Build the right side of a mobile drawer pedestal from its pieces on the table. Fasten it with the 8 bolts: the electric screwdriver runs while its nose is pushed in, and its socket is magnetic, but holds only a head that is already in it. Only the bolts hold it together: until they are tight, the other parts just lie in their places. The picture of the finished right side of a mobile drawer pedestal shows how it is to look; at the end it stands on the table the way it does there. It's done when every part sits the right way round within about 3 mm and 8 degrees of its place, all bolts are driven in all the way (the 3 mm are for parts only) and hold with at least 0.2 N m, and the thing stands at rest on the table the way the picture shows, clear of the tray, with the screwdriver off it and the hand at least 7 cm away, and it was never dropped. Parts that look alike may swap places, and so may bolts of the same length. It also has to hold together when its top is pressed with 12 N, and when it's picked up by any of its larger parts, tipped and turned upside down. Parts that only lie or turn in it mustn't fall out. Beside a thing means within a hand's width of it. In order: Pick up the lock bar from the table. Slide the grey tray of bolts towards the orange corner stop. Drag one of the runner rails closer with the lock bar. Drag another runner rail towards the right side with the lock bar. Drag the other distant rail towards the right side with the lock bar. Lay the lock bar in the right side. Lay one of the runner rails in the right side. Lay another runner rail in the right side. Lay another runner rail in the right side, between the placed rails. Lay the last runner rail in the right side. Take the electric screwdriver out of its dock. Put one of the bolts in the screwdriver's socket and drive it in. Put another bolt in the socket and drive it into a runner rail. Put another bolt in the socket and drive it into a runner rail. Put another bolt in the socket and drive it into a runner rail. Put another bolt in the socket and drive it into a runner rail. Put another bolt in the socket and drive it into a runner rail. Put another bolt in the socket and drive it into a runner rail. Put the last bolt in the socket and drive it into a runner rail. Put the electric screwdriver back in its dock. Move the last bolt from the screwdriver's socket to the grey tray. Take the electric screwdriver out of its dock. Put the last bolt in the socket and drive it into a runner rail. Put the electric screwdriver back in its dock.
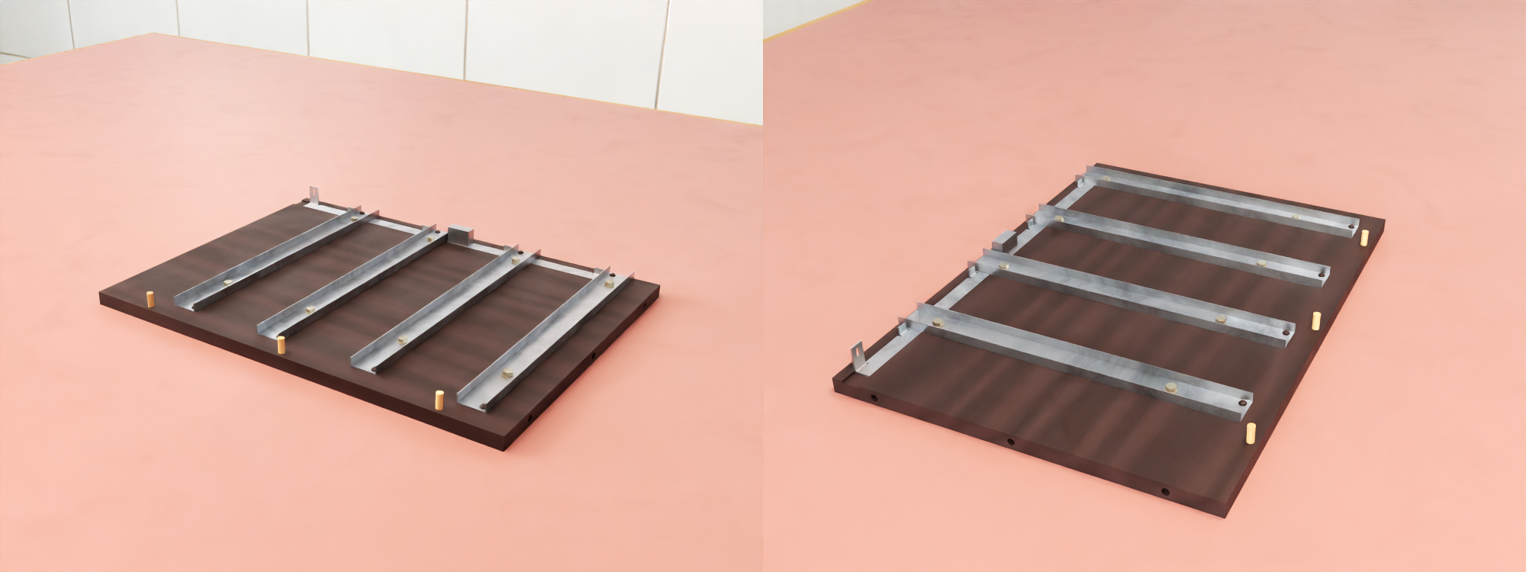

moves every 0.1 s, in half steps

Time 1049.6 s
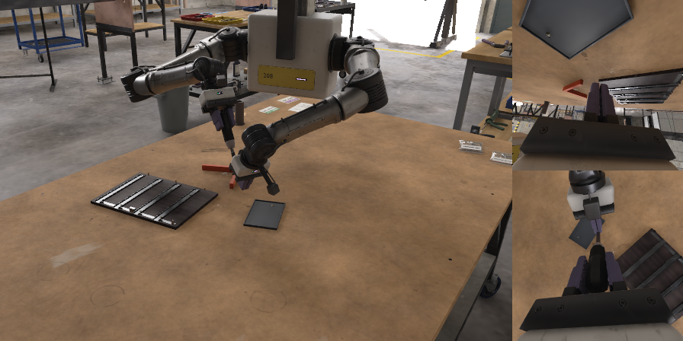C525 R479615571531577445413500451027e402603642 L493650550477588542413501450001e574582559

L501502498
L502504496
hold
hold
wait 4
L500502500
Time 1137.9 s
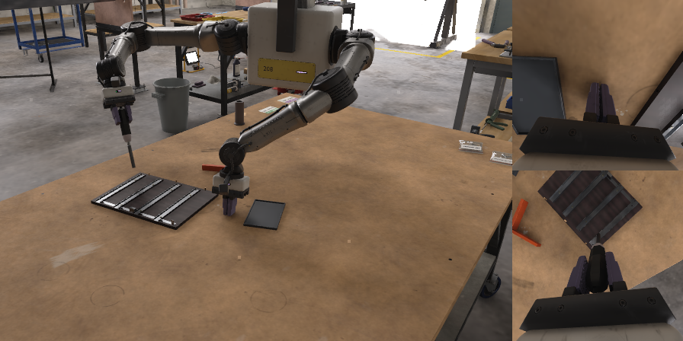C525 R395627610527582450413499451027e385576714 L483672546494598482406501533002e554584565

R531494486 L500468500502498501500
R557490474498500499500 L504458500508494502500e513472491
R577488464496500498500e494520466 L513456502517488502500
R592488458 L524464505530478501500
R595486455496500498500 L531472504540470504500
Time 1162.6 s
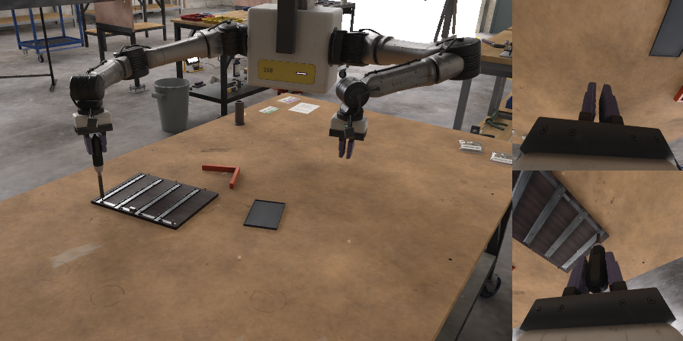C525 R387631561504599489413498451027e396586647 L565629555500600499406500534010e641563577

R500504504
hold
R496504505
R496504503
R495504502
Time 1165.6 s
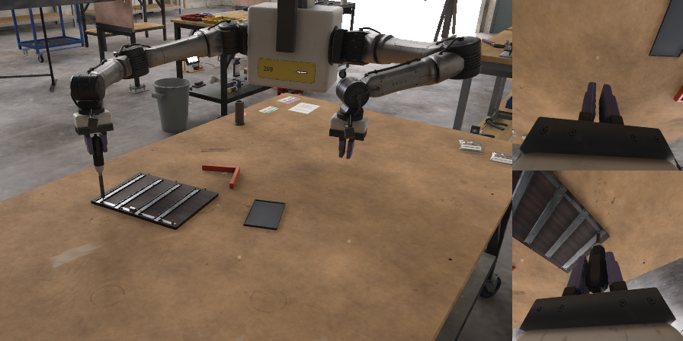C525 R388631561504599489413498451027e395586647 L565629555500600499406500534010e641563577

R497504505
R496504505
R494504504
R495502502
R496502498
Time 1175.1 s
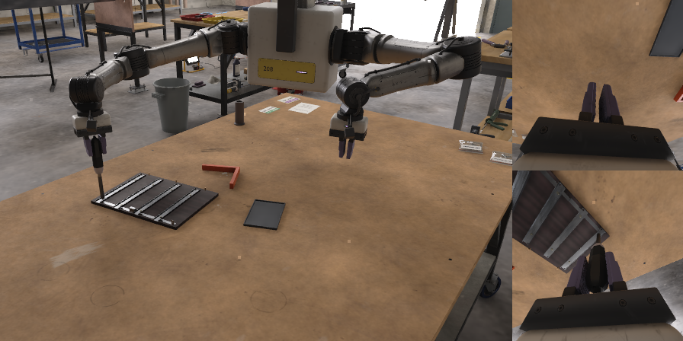C525 R387633561505599490413499451027e396586647 L565629555500600499406500534010e641563577

R503512499
hold
R502508501
hold
hold
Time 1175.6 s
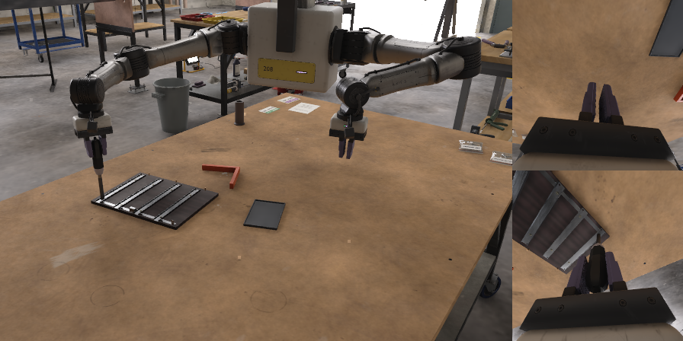C525 R387634561504599490413499451027e396587647 L565629555500600499406500534010e641563577

hold
hold
hold
hold
hold
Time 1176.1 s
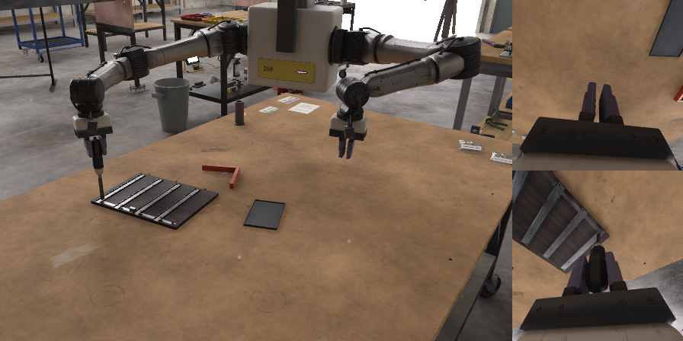C525 R387634561504599490413499451027e396587647 L565629555500600499406500534010e641563577

hold
hold
hold
hold
hold
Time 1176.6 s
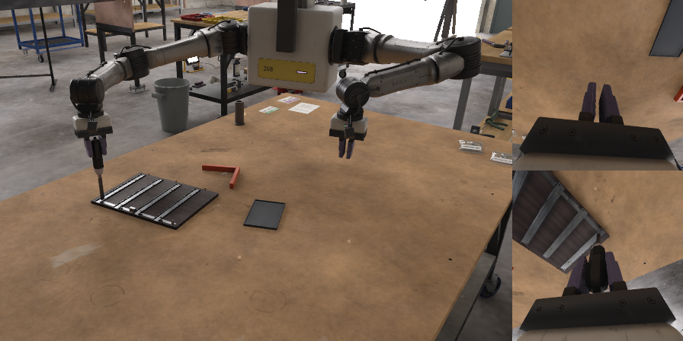C525 R387633561504599490413499451027e396587647 L565629555500600499406500534010e641563577

hold
hold
hold
hold
hold
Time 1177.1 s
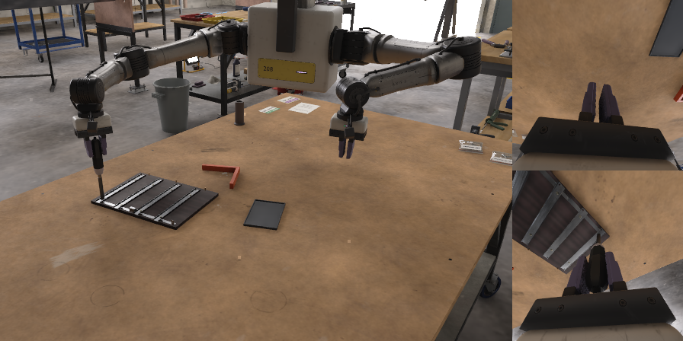C525 R387633561504599490413499451027e396587647 L565629555500600499406500534010e641563577

R502508501
hold
R500510500
hold
R501510498
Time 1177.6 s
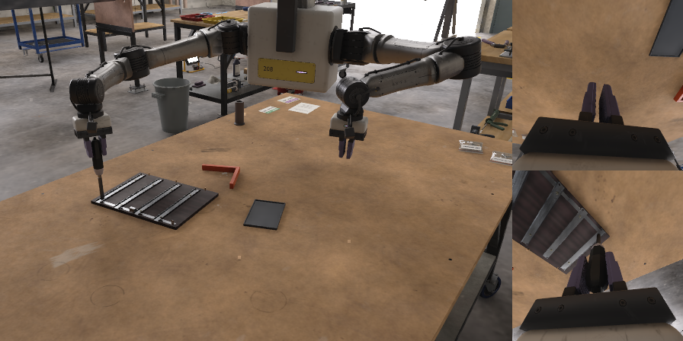C525 R387634561505599490413499451027e396587647 L565629555500600499406500534010e641563577

hold
R501510498
hold
hold
hold
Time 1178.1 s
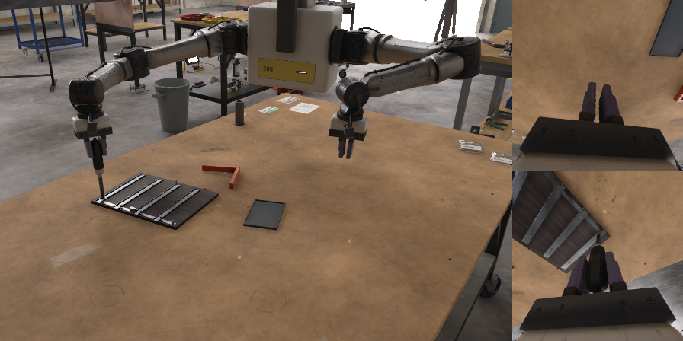C525 R387634561505599491413500450027e396587646 L565629555500600499406500534010e641563577

hold
hold
hold
hold
hold
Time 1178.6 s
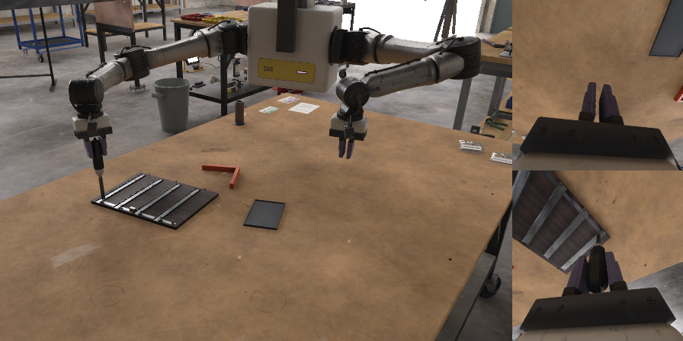C525 R387634561506599490414500449028e396587647 L565629555500600499406500534010e641563577

hold
R500510500
L501500498
hold
hold
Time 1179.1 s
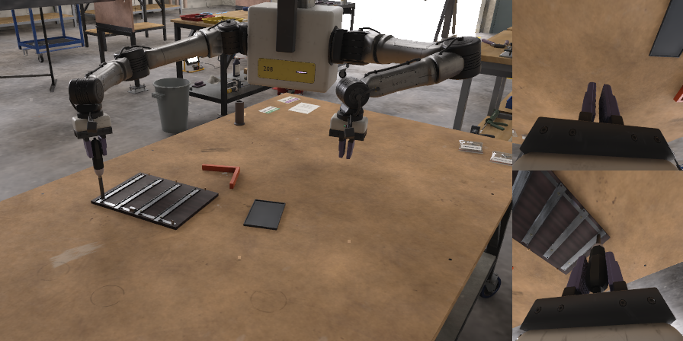C525 R387634561506599489414500450028e396587647 L565629555500600499406500534010e641563577

hold
hold
hold
hold
hold
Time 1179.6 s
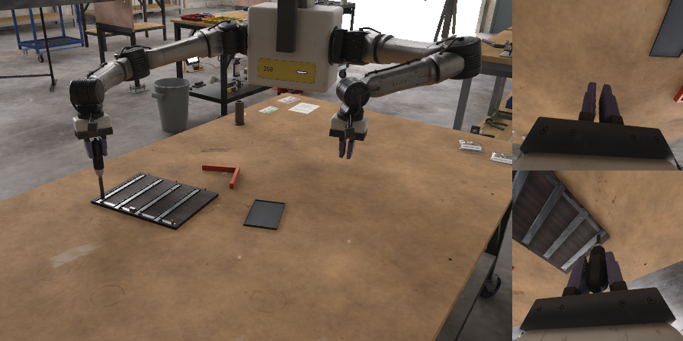C525 R387634561505599491413500450027e396587646 L565629555500600499406500534010e641563577

hold
hold
hold
hold
hold
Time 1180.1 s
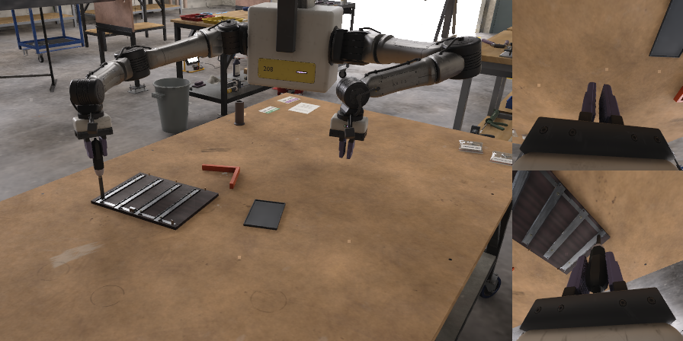C525 R387634561505599491413500451027e396587646 L565629555500600499406500534010e641563577

hold
hold
hold
hold
hold
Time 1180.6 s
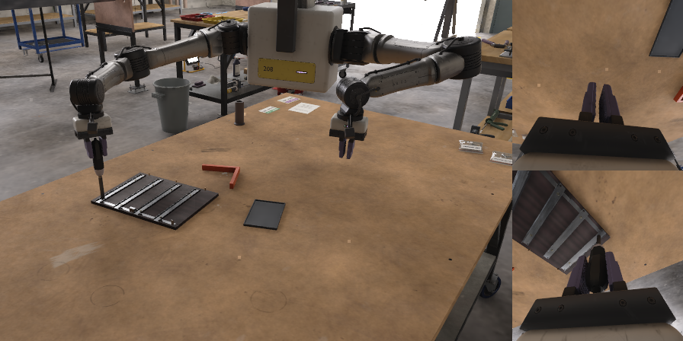C525 R387634561505599491413500450027e396587646 L565629555500600499406500534010e641563577

hold
hold
hold
hold
hold
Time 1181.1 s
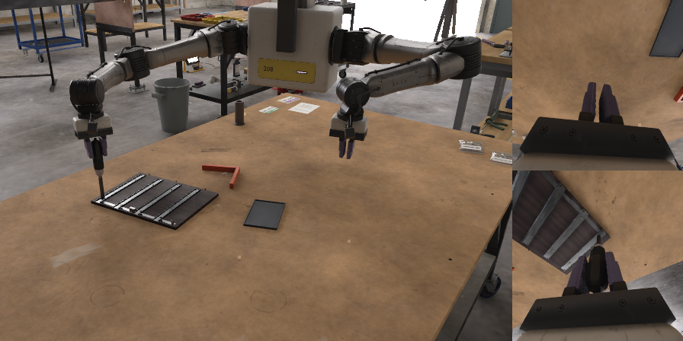C525 R387634561505599490413500451027e396587646 L565629555500600499406500534010e641563577

hold
hold
hold
hold
hold
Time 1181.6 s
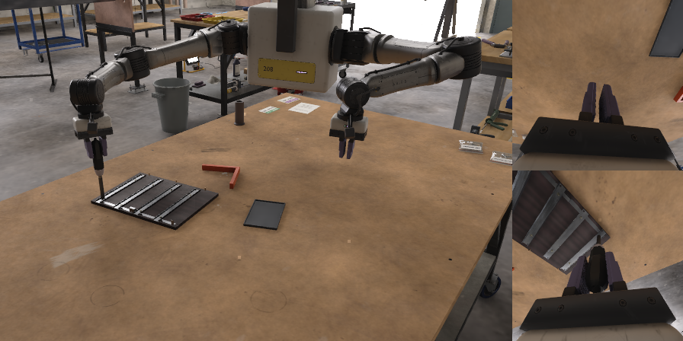C525 R387634561505599490413500451027e396587646 L565629555500600499406500534010e641563577

hold
hold
R498510504
hold
hold
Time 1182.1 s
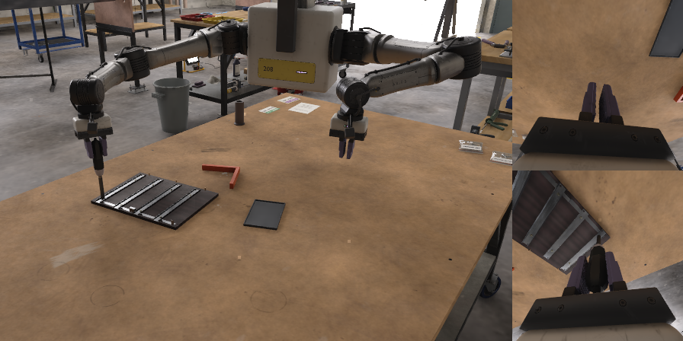C525 R387634561505599490413500451027e396587646 L565629555500600499406500534010e641563577

hold
hold
hold
hold
hold
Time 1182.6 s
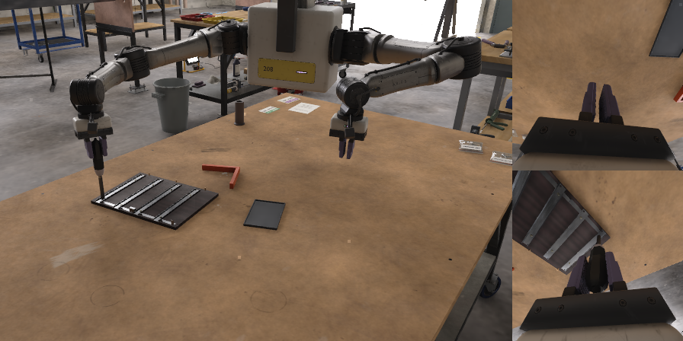C525 R387634561505599490413500451027e396587646 L565629555500600499406500534010e641563577

hold
hold
hold
hold
hold
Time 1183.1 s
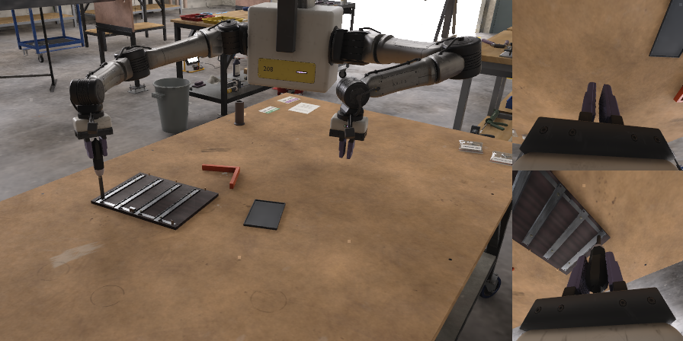C525 R387634561505599490413500451027e396587646 L565629555500600499406500534010e641563577

hold
hold
hold
hold
hold
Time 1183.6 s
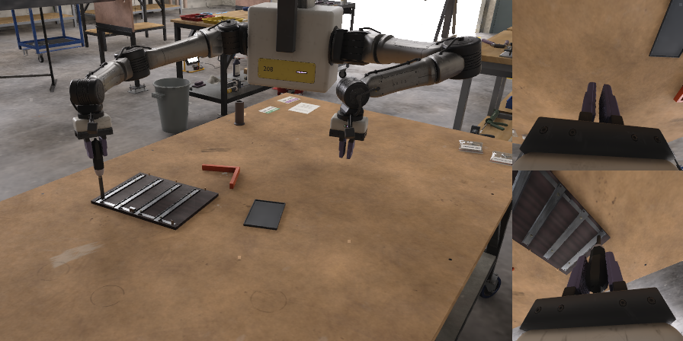C525 R387634560505599490413500450027e396587646 L565629555500600499406500534010e641563577

hold
R497512505
hold
hold
hold
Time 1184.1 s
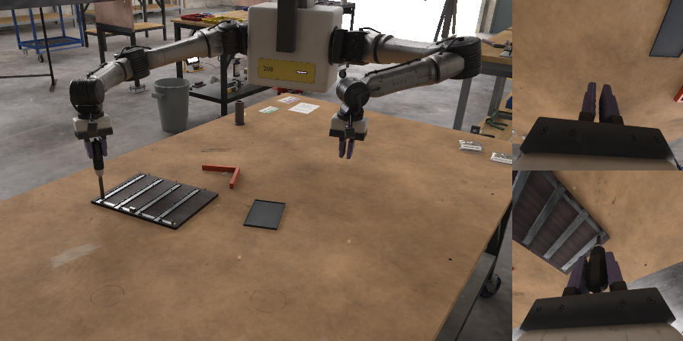C525 R387634561505599490413500451027e396587646 L565629555500600499406500534010e641563577

hold
hold
hold
hold
hold
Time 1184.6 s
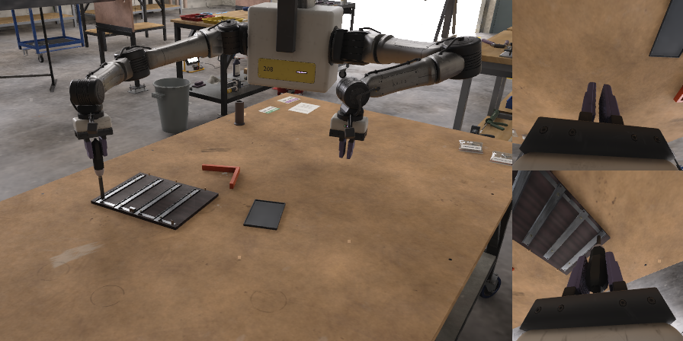C525 R387634561505599490413500451027e396587646 L565629555500600499406500534010e641563577

hold
hold
hold
hold
hold
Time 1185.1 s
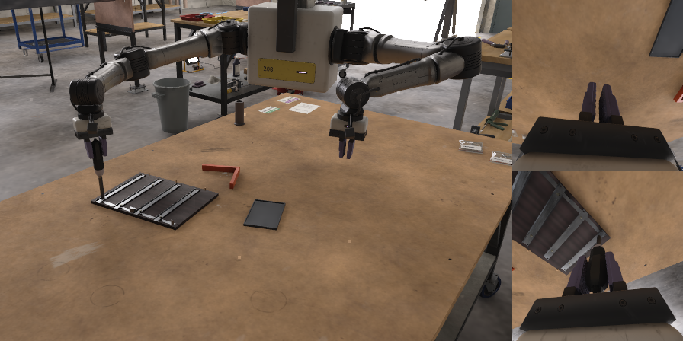C525 R387634561505599490413500451027e396587646 L565629555500600499406500534010e641563577

hold
hold
hold
hold
hold
